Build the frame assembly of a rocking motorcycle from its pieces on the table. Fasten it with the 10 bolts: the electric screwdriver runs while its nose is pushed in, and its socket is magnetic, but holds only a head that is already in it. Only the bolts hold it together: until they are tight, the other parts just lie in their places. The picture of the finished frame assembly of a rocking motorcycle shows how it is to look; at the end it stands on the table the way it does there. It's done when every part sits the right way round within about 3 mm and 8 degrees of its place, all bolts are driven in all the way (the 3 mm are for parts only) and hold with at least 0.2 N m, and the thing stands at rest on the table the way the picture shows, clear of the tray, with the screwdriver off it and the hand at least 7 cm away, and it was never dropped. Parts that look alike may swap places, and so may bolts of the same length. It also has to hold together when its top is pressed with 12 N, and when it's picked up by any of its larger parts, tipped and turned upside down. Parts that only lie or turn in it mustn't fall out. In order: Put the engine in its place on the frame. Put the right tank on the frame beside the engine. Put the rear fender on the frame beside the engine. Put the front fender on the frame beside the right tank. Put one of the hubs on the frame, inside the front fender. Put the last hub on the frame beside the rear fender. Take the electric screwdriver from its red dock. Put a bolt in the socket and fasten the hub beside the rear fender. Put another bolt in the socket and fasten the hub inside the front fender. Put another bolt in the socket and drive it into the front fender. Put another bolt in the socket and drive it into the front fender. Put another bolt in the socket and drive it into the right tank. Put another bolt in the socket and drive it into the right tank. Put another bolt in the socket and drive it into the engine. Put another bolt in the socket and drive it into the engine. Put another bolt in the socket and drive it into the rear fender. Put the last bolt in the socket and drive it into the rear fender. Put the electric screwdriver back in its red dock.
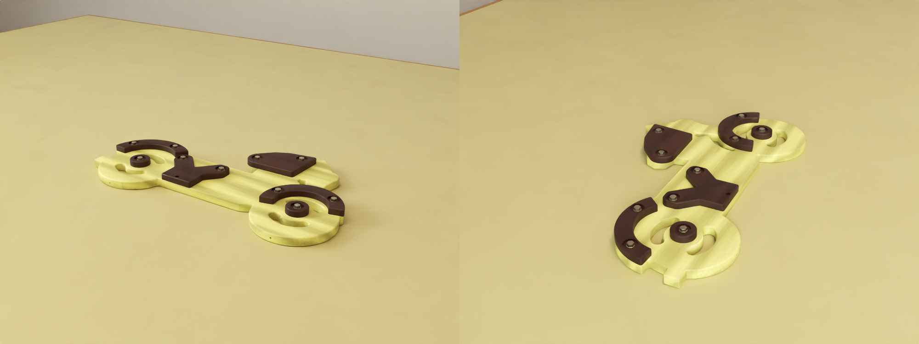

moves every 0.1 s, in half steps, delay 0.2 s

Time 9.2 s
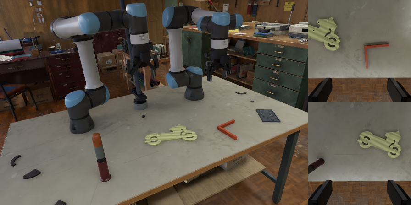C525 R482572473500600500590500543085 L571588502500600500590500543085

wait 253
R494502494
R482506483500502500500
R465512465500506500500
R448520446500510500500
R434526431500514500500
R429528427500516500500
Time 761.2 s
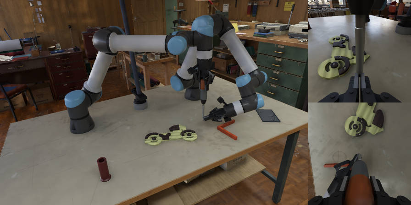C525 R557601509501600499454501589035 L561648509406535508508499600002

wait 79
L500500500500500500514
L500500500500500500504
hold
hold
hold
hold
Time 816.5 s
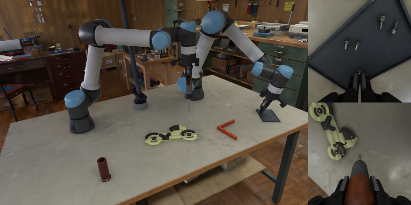C525 R539597521501600499520501598035 L655660542480596521427500432002

hold
hold
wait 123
L500496500
L499482498499502503500
L495464497497508505500
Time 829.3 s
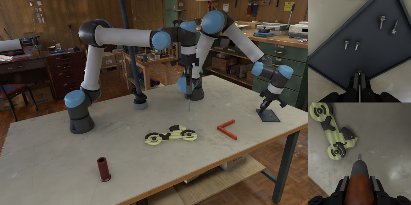C525 R539597521501600499520501598035 L655660542480596521427500432002

L477446493493524511500
L454438488487538519500
L433448483483546525500
L417464480481550530500
L411480480479554532500
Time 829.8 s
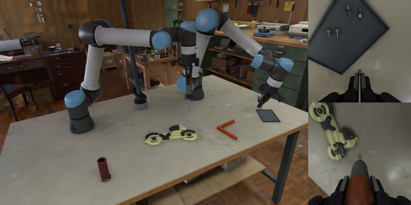C525 R539597521501600499520501598035 L646647539473595519413485453002

L410490478477556533500
L411498480473556532500
L410504478471556533500
L412504477469554534500
L413504479468554536500
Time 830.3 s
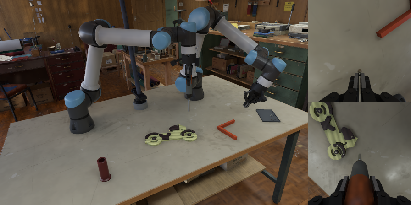C525 R539597521501600499520501598035 L622644534456588517411455507002

L413506479465554535500
L414506478465552535500
L413506479464550536500
L413504481462548536500
L411504480459546535500
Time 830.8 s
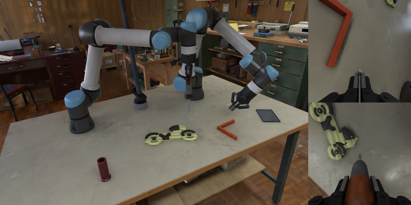C525 R539597521501600499520501598035 L599646528438577518446442561002

L410504478459544535500
L410506478459542535500
L411504480458538533500
L407502481458534531500
L403502482460530531500
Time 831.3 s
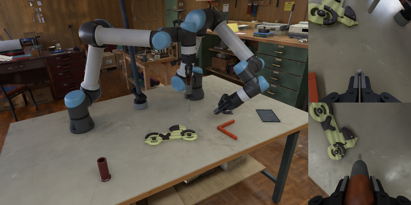C525 R539597521501600499520501598035 L574647523424562521494462592002

L400504485463526529500
L401506489467522526500
L416504497474516522500
L435502501480512515500
L457500504
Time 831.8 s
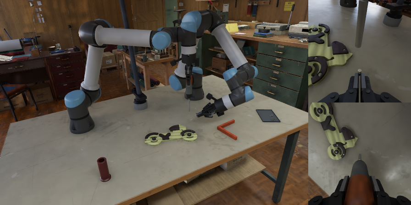C525 R539597521501600499520501598035 L549647520416549522522494597002

L476500504497500503500
L490500501
hold
hold
hold
